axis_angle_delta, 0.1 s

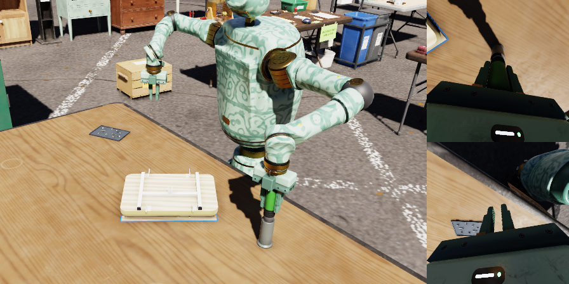R 346 -326 131, 0 -1 -100, -86 50 0, 16. L 332 579 141, 0 0 -100, -47 88 0, 33. Base. Camera 963 1350 849, -43 -77 -47, -89 46 6

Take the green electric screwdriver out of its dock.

right position: 0.0 0.0 0.0
left position: 0.0 0.0 0.0; rotation: 0.11 -0.82 0.57 0.1; gripper: 2.3
base: 0.0 0.0 0.0
